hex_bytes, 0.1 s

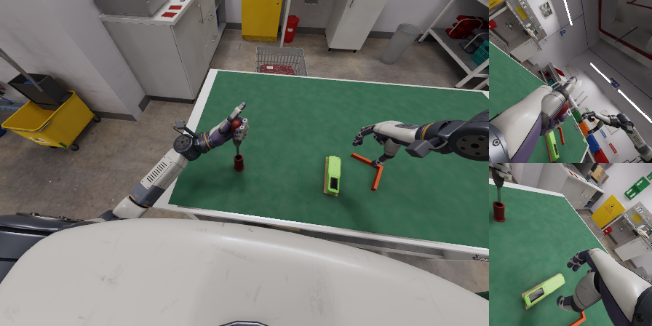R 370 409 276, 0 100 0, -29 0 96, 62, tips 15 8 125, 24 85 126, 6 85 125, -10 40 66, -21 39 60. L 25 382 334, 90 -18 -39, -38 11 -92, 0, tips 65 -96 79, 21 -35 74, 5 -31 64, -11 -27 59, -28 -39 72. Base. Head 9 60. Camera 657, 0 87 50, 100 0 0

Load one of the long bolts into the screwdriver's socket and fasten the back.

8008008008008008005AF8008008008008008008008008008008008008008008007DB8017FF800800800FFF800800800800800800800800800800800800800800800800800800800800
